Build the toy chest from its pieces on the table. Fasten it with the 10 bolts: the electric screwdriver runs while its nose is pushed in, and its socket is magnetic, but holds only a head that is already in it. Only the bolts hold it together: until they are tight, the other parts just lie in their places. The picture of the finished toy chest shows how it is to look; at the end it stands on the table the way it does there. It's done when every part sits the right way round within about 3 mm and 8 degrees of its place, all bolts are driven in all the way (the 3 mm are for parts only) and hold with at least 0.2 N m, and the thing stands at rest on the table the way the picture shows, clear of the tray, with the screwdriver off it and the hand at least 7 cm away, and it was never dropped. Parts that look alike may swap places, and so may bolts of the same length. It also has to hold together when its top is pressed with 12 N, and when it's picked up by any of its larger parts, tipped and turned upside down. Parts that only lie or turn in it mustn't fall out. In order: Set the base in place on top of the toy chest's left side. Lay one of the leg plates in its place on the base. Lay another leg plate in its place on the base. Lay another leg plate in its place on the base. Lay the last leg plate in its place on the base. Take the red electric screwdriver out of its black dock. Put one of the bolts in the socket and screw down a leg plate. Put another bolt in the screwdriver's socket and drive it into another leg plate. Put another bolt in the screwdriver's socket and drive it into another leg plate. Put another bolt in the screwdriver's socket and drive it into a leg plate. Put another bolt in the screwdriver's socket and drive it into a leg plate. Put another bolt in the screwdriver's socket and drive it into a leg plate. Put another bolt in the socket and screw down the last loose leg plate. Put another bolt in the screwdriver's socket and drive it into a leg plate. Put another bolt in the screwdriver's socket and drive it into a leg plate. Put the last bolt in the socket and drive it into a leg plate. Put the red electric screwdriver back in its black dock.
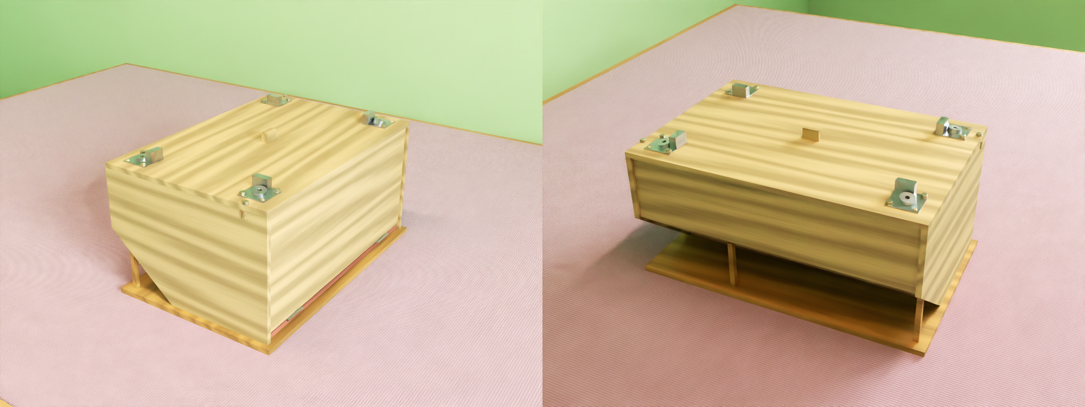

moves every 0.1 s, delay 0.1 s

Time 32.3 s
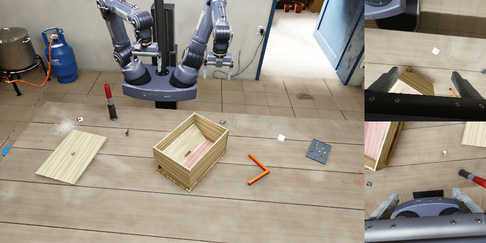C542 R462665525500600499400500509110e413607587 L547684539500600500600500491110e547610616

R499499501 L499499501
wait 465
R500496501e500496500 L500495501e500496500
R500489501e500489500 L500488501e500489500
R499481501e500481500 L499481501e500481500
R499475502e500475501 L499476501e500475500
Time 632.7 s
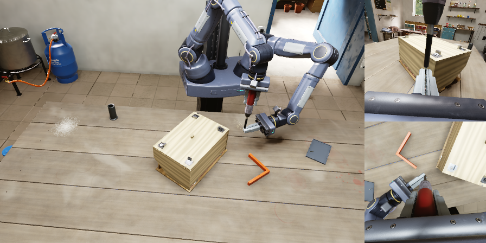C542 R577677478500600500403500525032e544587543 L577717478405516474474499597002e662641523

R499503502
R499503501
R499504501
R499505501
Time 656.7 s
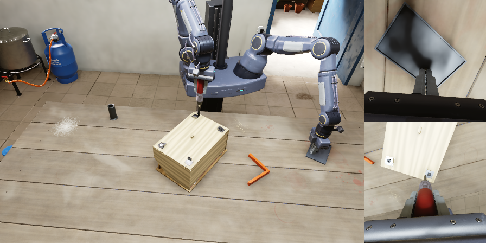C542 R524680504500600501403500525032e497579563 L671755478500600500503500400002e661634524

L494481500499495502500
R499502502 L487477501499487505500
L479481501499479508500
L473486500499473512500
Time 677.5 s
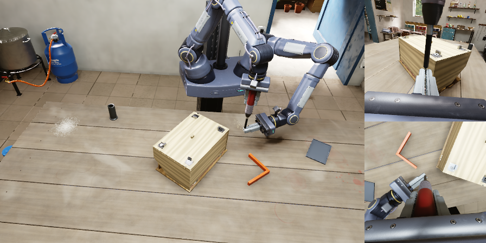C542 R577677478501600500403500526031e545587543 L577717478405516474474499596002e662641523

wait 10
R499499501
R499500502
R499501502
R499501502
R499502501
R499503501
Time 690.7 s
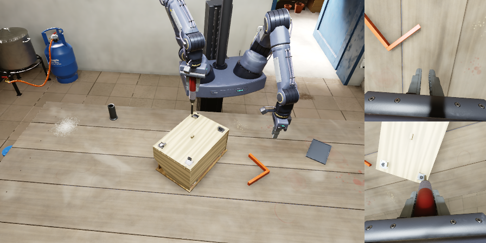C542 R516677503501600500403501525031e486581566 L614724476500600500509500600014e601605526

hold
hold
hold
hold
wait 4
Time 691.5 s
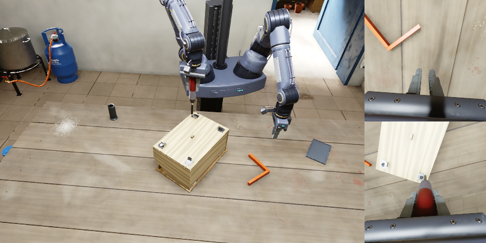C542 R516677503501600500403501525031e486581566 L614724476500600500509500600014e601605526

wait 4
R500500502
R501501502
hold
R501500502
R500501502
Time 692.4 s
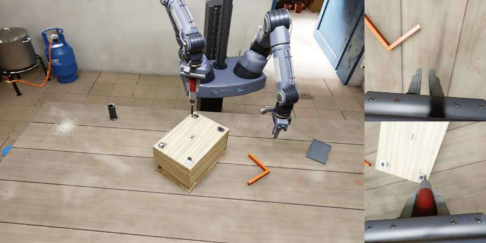C542 R516677503501600500403501525031e486581565 L614724476500600500509500600014e601605526

R500501501
R500500500
R500500499
R501500500
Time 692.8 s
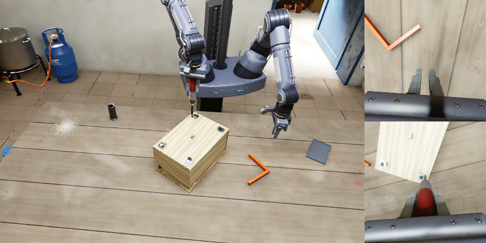C542 R516678503501600501403501525031e487581565 L614724476500600500509500600014e601605526

R502500502
hold
R500498503
R499498503
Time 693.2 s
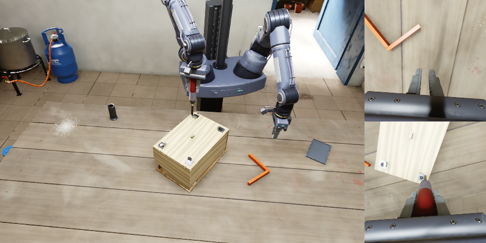C542 R516678503501600500403500525031e488581565 L614724476500600500509500600014e601606526

hold
R499498501
R499498500
R500498499
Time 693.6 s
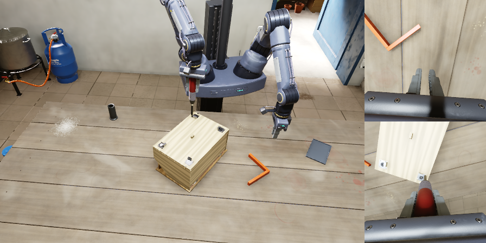C542 R515678503501600500403501525031e486581565 L614724476500600500509500600014e601605526

R501498500500500501500
R501499501
R501499502
hold
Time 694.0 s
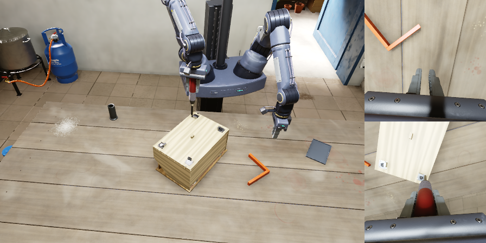C542 R516678503501600501403500525031e488581565 L614724476500600500509500600014e601605526

hold
R500499502
hold
hold
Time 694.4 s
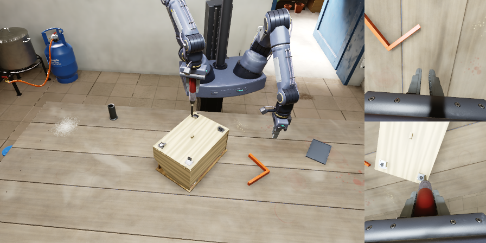C542 R516679503501600500403501525031e487581565 L614724476500600500509500600014e601605526

hold
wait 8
R500499501
R500501501
R500503501
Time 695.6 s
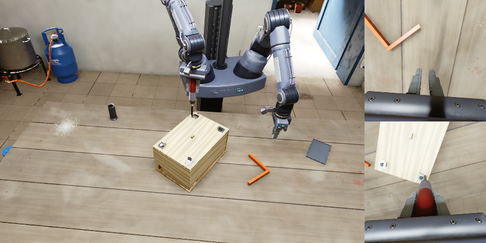C542 R516679503501600500403501525031e487581565 L614724476500600500509500600014e601605526

R500503502
R500501502
R500501502
R500501501
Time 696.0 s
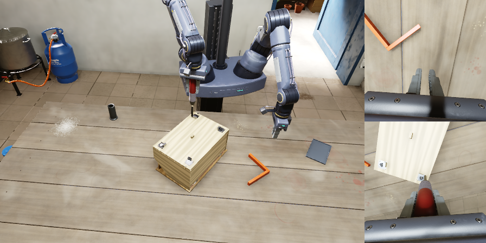C542 R516680503501600500403501525031e489580565 L614724476500600500509500600014e601605526

hold
R500501501
hold
hold
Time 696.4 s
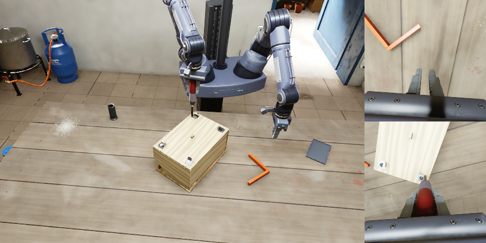C542 R516680503501600501403501525031e490580565 L614724476500600500509500600014e601606526

R500501502
hold
hold
R500502501
hold
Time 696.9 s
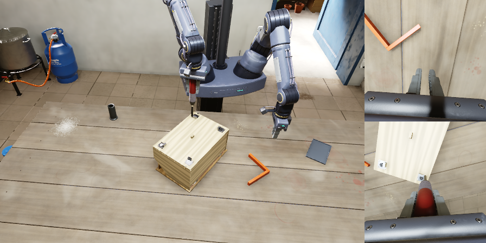C542 R516680503501600500403501525031e490580565 L614724476500600500509500600014e601606526

hold
hold
R500502502
hold
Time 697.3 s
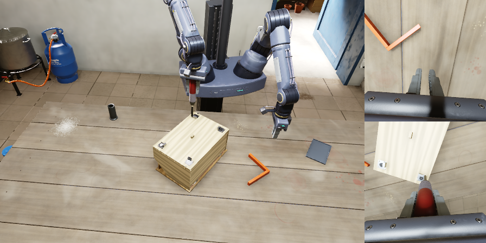C542 R516680503501600501403501525031e490580564 L614724476500600500509500600014e601606526

hold
hold
R500502501
hold
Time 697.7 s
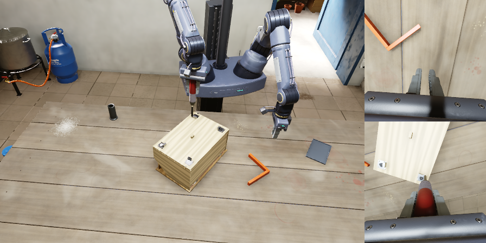C542 R516681503501600501403500525031e490580564 L614724476500600500509500600014e601606526

hold
R500502502
hold
hold
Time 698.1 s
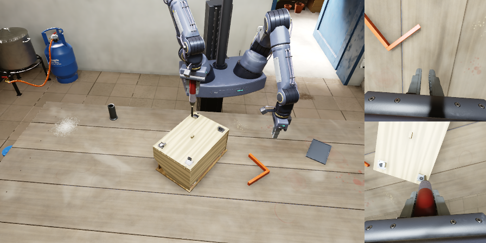C542 R516681503501600500403501525031e491580564 L614724476500600500509500600014e601606526

R500502502
hold
R499503502
hold
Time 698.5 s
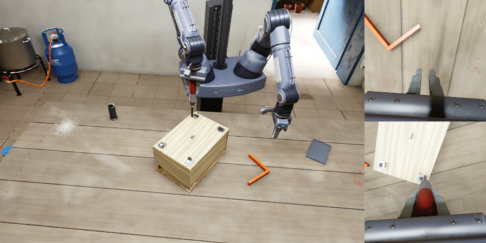C542 R516681503501600501403500525031e491580564 L614724476500600500509500600014e601606526

hold
hold
hold
hold
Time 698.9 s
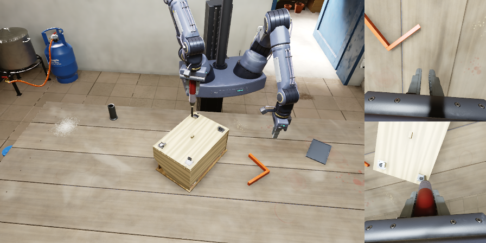C542 R516681503501600500403501525031e491580564 L614724476500600500509500600014e601606526

R500502502
hold
R500503502
hold
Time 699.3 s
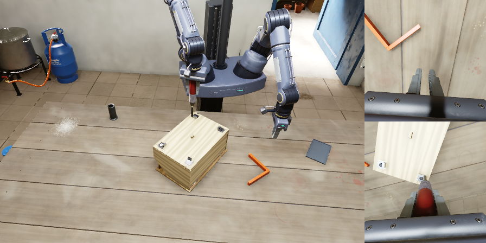C542 R516681503501600500403501525031e491580564 L614724476500600500509500600014e601606526

hold
hold
hold
R500503502
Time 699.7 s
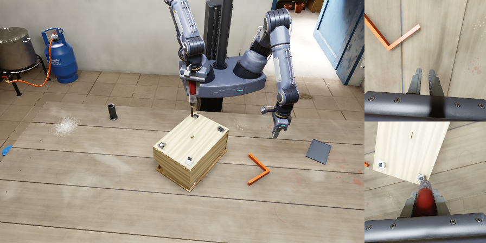C542 R516682503501600500403501525031e491580564 L614724476500600500509500600014e601606526

hold
hold
hold
hold
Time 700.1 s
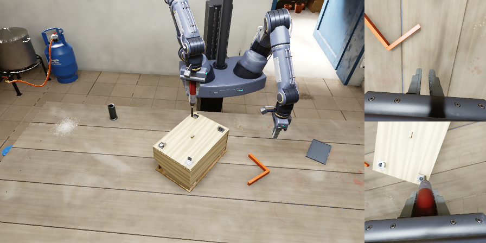C542 R516682503501600500403500525031e492580564 L614724476500600500509500600014e601606526

R499503502
hold
hold
hold
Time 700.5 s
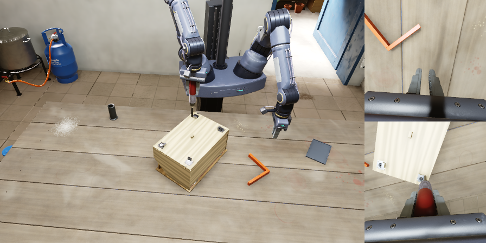C542 R516682503501600500403501525031e492580564 L614724476500600500509500600014e601606526

hold
hold
R499503502
hold
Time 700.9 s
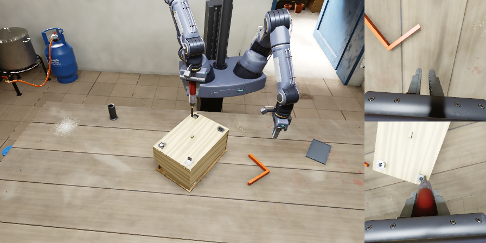C542 R516682503501600500403501525031e492580564 L614724476500600500509500600014e601606526

hold
hold
hold
hold
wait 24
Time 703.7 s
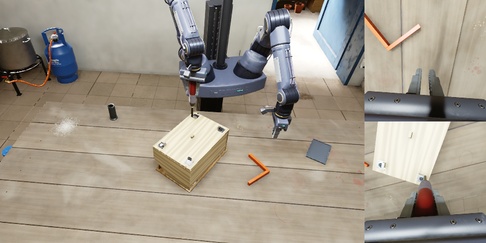C542 R516682503501600500403501525031e492580564 L614724476500600500509500600014e601606526

hold
hold
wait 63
R500500502
R499495502
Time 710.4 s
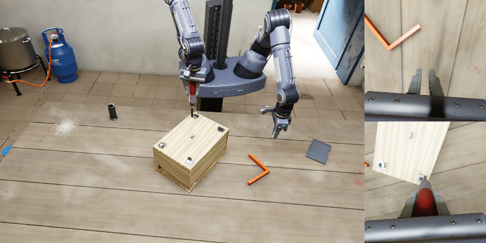C542 R516682503501600500403501525031e492580564 L614724476500600500509500600014e601606526

R496488503
R488483506
R477481510e447521513
R463491515
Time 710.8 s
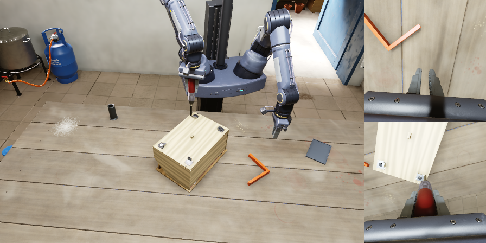C542 R514678504500600500403500525031e483582566 L614724476500600500509500600014e601606526

R453501518
R448503520e454536532
R449502520
R450502520e474531536
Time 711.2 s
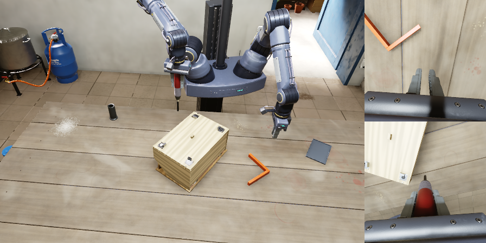C542 R495677510501600500403501525031e460596576 L614724476500600500509500600014e601605526

R451503520
R450503520e487526534
R448503521
R448503521
